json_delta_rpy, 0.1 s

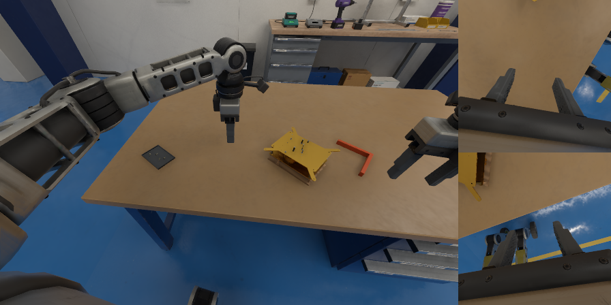R 420 -300 212, 0 0 -100, 0 -100 0, 60. L 526 112 172, 2 -2 -100, -98 -20 -1, 63. Base. Head 14 45. Camera 119 19 496, 69 17 -71, 24 -97 0

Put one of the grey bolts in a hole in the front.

{"left": {"position": {"x": -0.5, "y": 14.9, "z": -5.2}, "rotation": {"roll": 0.0, "pitch": -0.1, "yaw": 3.7}, "grip": 0.55}}
